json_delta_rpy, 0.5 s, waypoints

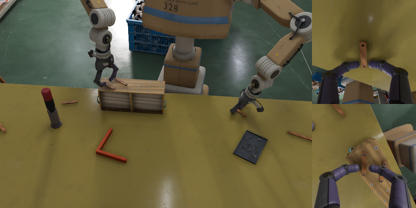R 441 -262 900, 1 2 -100, -91 42 0, 21, tips 0 -19 130, 0 18 131. L 317 314 760, -19 -25 -95, 79 -61 0, 19, tips 0 18 130, 0 -17 130. Base. Camera 1387 184 1781, -69 -17 -70, -25 97 1

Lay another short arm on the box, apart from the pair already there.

{"right": {"position": {"x": -0.1, "y": -0.2, "z": -0.7}, "rotation": {"roll": -0.5, "pitch": 0.6, "yaw": 0.4}, "thumb": {"thumb_x": 0.0, "thumb_y": -0.2, "thumb_z": 0.0}, "index": {"index_x": 0.0, "index_y": -0.5, "index_z": 0.0}}, "left": {"position": {"x": -0.8, "y": -0.4, "z": -1.9}, "rotation": {"roll": -0.4, "pitch": 0.0, "yaw": 0.3}, "grip": 0.00, "thumb": {"thumb_x": 0.0, "thumb_y": -6.8, "thumb_z": -1.7}, "index": {"index_x": 0.0, "index_y": 7.9, "index_z": -2.0}}, "base": {"forward": -0.1, "left": 0.5, "turn_left": 0.0}}
